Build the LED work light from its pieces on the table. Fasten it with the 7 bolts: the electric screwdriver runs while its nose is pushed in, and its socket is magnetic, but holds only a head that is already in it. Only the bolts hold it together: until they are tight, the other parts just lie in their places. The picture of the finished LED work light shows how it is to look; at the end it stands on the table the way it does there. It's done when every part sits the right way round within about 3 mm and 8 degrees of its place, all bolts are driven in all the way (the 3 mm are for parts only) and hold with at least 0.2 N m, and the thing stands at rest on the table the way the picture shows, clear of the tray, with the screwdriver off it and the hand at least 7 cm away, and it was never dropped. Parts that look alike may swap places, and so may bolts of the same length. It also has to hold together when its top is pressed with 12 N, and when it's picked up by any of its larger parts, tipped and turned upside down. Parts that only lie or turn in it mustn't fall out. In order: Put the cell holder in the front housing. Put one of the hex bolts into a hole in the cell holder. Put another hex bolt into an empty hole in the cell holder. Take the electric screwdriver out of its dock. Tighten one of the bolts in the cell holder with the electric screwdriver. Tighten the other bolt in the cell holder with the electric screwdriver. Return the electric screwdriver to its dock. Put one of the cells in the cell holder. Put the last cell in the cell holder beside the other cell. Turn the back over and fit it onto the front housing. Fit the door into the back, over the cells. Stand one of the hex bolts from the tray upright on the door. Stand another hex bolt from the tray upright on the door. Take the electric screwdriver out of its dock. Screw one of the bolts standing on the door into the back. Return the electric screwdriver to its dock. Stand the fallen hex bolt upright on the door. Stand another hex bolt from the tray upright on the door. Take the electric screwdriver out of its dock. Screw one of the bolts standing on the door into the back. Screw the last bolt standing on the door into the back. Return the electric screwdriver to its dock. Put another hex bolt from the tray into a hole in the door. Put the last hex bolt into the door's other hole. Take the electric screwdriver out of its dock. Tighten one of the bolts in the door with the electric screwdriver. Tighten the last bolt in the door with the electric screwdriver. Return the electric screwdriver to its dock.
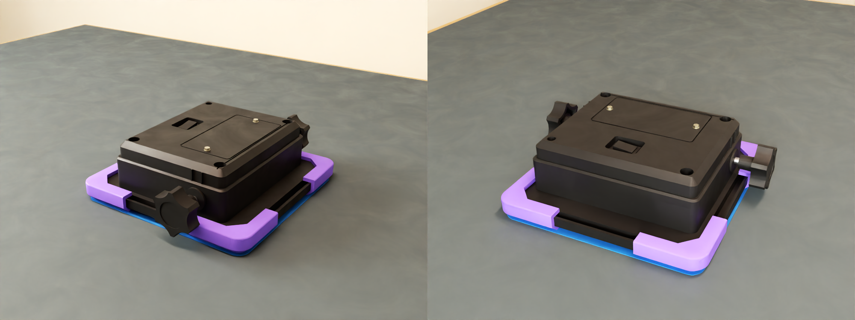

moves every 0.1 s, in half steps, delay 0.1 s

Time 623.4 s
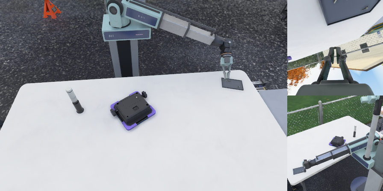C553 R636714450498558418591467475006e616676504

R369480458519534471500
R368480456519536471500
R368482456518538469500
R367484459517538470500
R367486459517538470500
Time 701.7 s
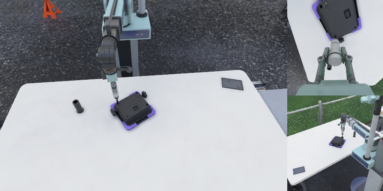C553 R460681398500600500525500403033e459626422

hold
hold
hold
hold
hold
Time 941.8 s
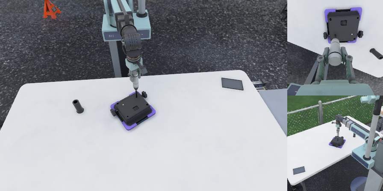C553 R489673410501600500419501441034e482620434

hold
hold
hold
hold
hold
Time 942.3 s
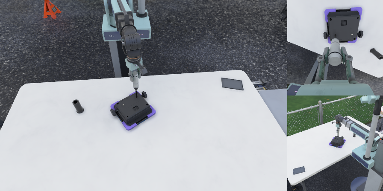C553 R489673410501600500419501441034e482620434

hold
hold
hold
R501500502498500501500
R502502504
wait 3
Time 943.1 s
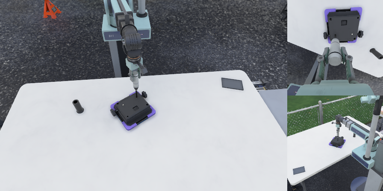C553 R489673410500600500419500441034e483620435

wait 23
R500502500
R500504500
R500506500
R500508500
R500508500
R500508500
hold
R499508498
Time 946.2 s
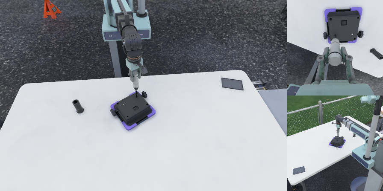C553 R489674410500600499419500441034e483620435

hold
hold
R502506499
hold
hold
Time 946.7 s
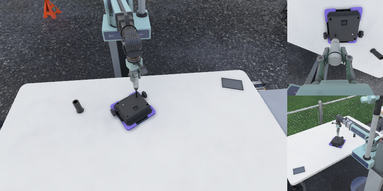C553 R489674410501600500419500441034e483621435

hold
R500508500
hold
hold
hold
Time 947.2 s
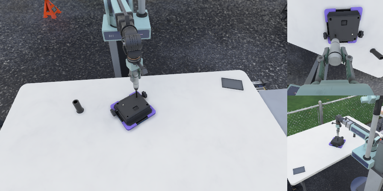C553 R489674410500600500419500441034e483621435

hold
hold
hold
R500508500
hold
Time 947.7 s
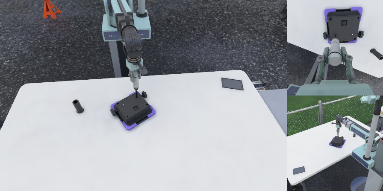C553 R489675410500600500419500441034e483621435

hold
hold
hold
hold
hold
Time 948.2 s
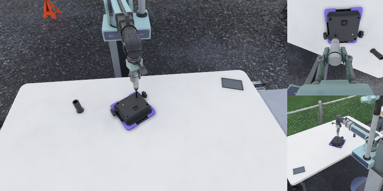C553 R489675410500600499419500441034e483621435

hold
hold
R502508499
hold
hold
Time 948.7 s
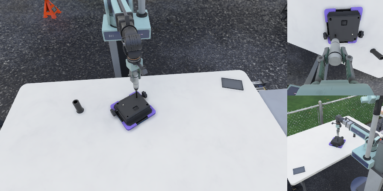C553 R489675410500600500419500441034e483621435

R500506500
hold
hold
hold
hold
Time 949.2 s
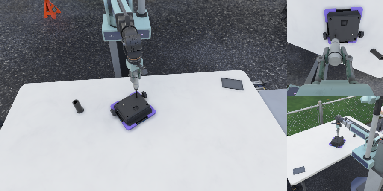C553 R489675410500600499420500441034e483621435

hold
hold
hold
hold
hold
hold
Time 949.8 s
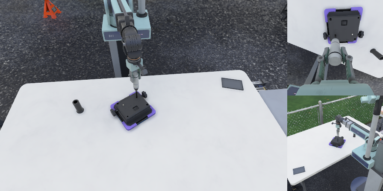C553 R489675410500600500420500441034e483621435

R500498500
R500480500
R498456496
R488430488497504499500
R469418477495506498500
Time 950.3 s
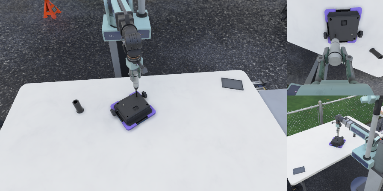C553 R489669410501600499419500441034e482617434

R442438457496514500500
R421466440497518499500
R413492433500520500500
R420506439503516501500
R440518453504512503500
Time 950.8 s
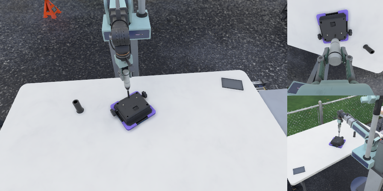C553 R474662399501600498413500450034e470611425

R460520468505508502500
R479516483
hold
R497500499
hold
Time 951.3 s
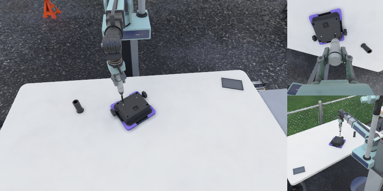C553 R469665395500600500411500453034e466613419

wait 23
R500502500
R499516498
R501534497
R501542497503500501500
R501534497
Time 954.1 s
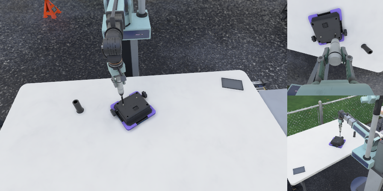C553 R469671394500600501411501453034e466617419

hold
hold
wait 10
R500500500
R500504500
R500506500
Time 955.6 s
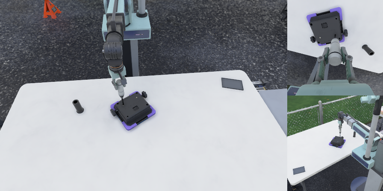C553 R469673394500600501411501453034e467619418

R500508500
R500506500
R500504500
R500506500
R500508500
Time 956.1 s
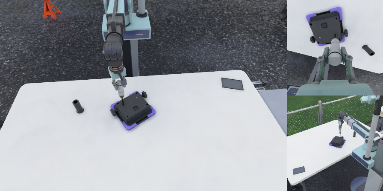C553 R469674394500600502411501453034e467620418

hold
R500508500
hold
hold
R500506500
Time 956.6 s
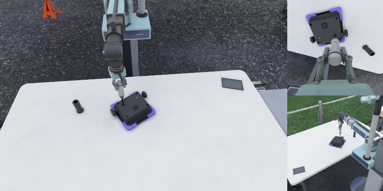C553 R469674394500600501411501453034e467620418

hold
hold
hold
hold
R500506500
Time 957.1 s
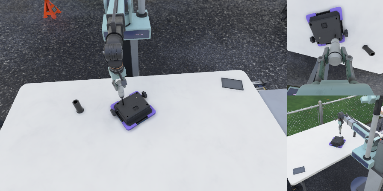C553 R469674394500600501411501453034e467620418

hold
hold
R502506499
hold
R500506500
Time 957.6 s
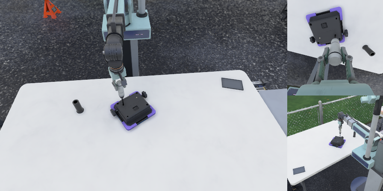C553 R469674394500600501411500453034e467620418

R500506500
hold
R500506500
hold
hold
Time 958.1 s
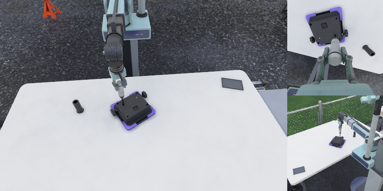C553 R469675394500600501411501453034e467621418

R500506500
hold
R500506500
hold
R500506500
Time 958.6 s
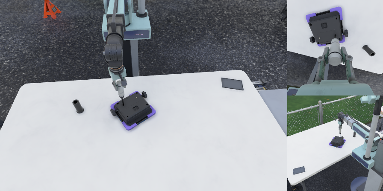C553 R469675394500600501411501453034e467621418

hold
R500506500
hold
hold
hold
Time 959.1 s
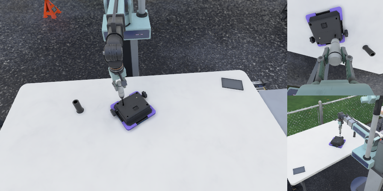C553 R469675394500600501411501453034e467621418

hold
hold
hold
hold
hold
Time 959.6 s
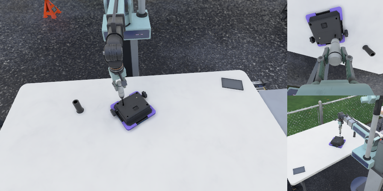C553 R469675394500600501412501453034e467621419

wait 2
R500488500
R499464498
R488436499497502499500
R471410499493506499500
R438408501488512499500
R406422503488518499500
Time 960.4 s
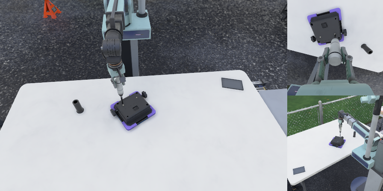C553 R467665394500600499411500455034e463611420

R382444503491522500500
R371460504494524501500
R366472502496526502500
R366478502498526501500
R363484501500526500500
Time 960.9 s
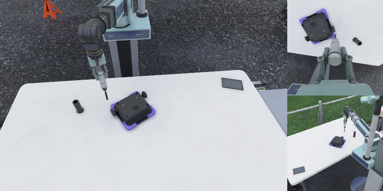C553 R439654395500600493404498472034e442603423

R363488501503526501500
R361494502503526501500
R360498504503526501500
R361508506504524500500
R365518505506522499500
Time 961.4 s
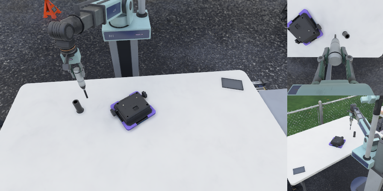C553 R414653395499600495401499488034e418602422

R393548502508518498500
R432584501508512498500
R468612502
R489624501
R496614502
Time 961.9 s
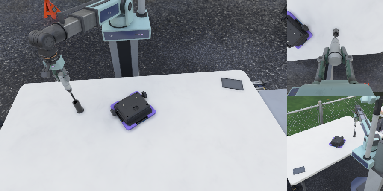C553 R396668396501600500400501498034e405617419

R499598503
R501566502
R501536502
hold
hold
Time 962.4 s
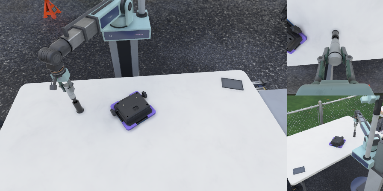C553 R396684396500600500400500498034e405629420

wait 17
R500502500
R500518500
R500538500
R500546500
R500536500
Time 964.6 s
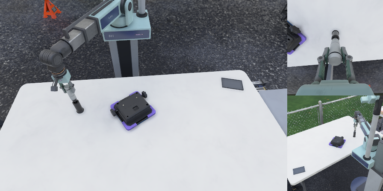C553 R396689396500600500400500498034e405633420

hold
hold
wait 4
R500500500500500500522
hold
hold
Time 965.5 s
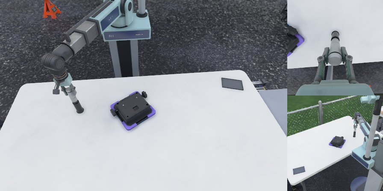C553 R396692396500600500400500498036e405635420

hold
hold
hold
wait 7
R501482502
R501456502
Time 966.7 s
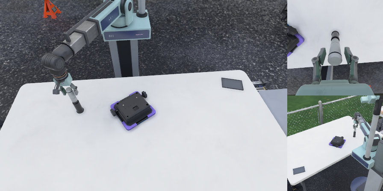C553 R396690396500600500400500498056e405634420

R500432500
R500420500
R499424498
R498430501
R498450501
